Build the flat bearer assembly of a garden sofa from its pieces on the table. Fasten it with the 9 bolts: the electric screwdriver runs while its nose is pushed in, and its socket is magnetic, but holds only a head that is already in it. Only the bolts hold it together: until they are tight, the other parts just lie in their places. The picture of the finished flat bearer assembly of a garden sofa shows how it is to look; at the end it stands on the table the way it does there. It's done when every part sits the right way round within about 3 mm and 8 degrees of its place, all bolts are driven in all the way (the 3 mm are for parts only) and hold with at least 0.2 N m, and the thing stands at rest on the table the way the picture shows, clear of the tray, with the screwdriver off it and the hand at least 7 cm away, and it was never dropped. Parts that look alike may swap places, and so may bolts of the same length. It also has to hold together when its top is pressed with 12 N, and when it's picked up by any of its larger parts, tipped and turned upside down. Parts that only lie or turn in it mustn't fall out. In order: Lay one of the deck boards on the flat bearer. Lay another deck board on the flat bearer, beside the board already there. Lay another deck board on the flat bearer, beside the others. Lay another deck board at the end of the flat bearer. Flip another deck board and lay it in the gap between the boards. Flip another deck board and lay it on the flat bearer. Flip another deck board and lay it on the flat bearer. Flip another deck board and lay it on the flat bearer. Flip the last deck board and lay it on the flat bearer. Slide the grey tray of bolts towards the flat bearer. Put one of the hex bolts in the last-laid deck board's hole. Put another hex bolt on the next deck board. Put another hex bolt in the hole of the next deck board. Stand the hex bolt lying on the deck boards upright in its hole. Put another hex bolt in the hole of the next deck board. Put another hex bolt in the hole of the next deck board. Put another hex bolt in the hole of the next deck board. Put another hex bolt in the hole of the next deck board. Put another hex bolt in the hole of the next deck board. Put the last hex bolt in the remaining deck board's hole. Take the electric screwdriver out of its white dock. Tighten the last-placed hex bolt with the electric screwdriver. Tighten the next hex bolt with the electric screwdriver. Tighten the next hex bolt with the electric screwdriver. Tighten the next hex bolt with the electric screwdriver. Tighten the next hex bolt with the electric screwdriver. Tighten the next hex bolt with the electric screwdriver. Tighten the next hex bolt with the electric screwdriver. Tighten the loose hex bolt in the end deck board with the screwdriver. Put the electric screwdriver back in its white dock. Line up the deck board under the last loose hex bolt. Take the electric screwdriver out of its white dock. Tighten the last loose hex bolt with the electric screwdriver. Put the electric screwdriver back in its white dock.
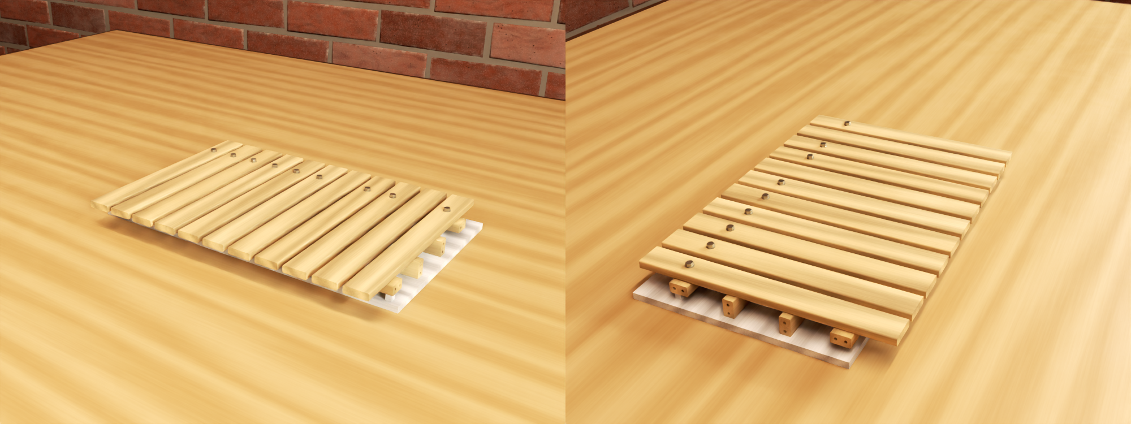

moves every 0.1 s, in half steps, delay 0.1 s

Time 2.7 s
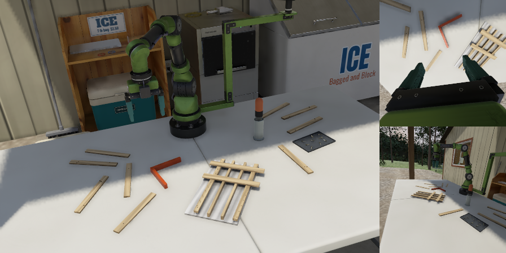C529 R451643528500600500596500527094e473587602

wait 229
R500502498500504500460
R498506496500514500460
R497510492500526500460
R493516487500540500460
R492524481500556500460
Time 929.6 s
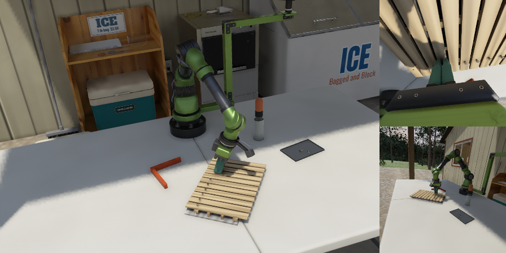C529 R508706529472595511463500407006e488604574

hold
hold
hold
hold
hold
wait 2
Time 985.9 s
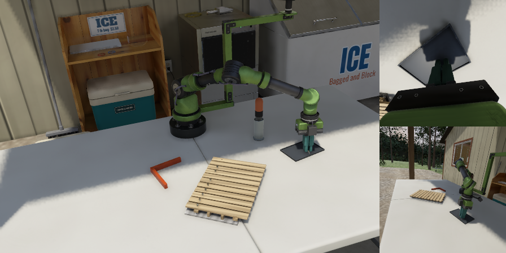C529 R601713565500600495600500503007e528628574

hold
hold
hold
hold
hold
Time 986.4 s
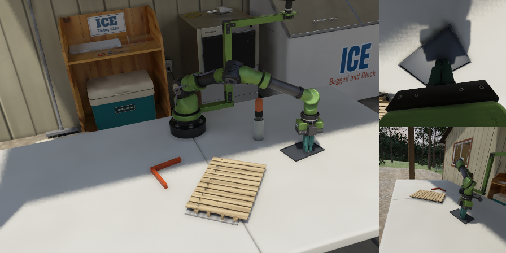C529 R601713565500600495600500503007e528628574

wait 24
R500500500500500500492
R498494500
R492484499502496500500
R484474500508492501500
R466468503516486502500
R445464503524478504500e451484471
R427462505533470507500
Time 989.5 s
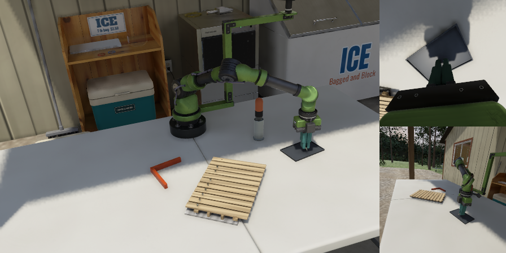C529 R595707565499600503599501512006e521624571

R411464509541462510500
R399466510543458514500
R395470508542458518500e462502480
R391474505542458522500
R389480503542456526500
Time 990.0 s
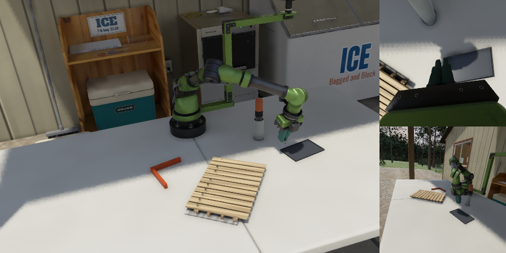C529 R569698567480591536589501546006e508622564

R387484501539456530500
R385488501537456534500e506506499
R386490499535454536500
R386494497532454539500
R392498497526458539500
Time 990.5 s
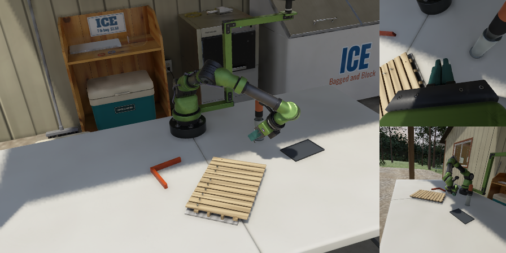C529 R541695567443567547565501576006e508622564

R404502496521464534500
R426502495515470528500
R452502495510478521500e514504505
R474500495505488513500
R488500497
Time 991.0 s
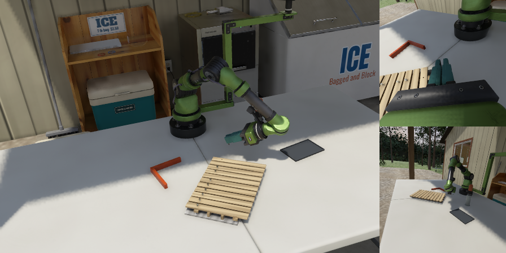C529 R518695566415538535538500592006e512621567

hold
R500500500500498500500
hold
hold
hold
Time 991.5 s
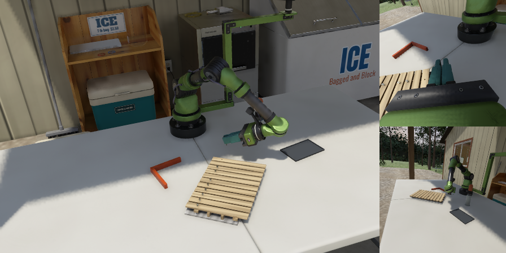C529 R517695566414537534537501593006e513621567

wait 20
R498502498
R497502492
R494504481
R489508473
R485510466
R484508462
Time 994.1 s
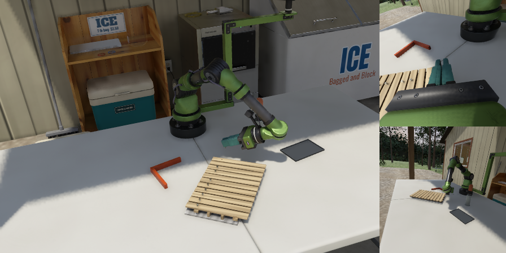C529 R515696560414537534537501593006e513623566

R484508462
R485508464
R489508469
R492508477
R495510485
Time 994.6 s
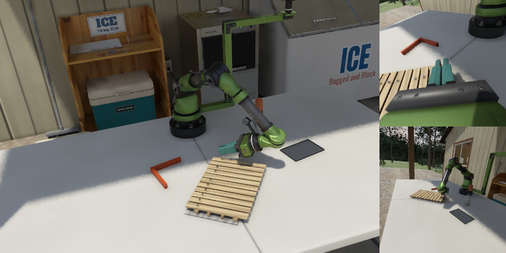C529 R512698551414537534537500593006e513626565

R499510494
R500510500
R502510500
R502508500
R502506500
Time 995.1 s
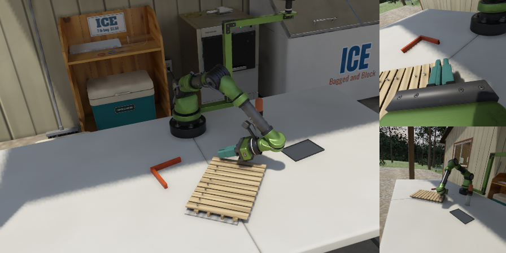C529 R512701550414537534537501593006e513628564

hold
hold
hold
hold
hold
